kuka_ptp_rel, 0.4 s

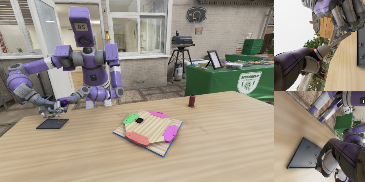R joints 85 74 -72 111 111 -50 -137, 462 -221 44, 65 31 -70, -67 66 -33, 0, tips 18 38 106, 19 51 107, 6 44 66, -10 42 59. L joints 55 5 -52 104 -26 -40 6, 564 -126 106, 84 -4 -54, -33 76 -56, 0, tips 35 -63 102, 20 -36 70, 5 -35 70, -9 -32 64. Torso joints 354. Base. Camera 1214 188 464, -92 17 -36, 19 98 -3

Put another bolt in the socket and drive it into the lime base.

R: PTP_REL {A1 0.35, A2 -0.40, A3 -0.03, A4 0.14, A5 -0.70, A6 -0.35, A7 1.10}
L: SET_middle({middle_x 1.4, middle_y 0.0, middle_z -1.0})
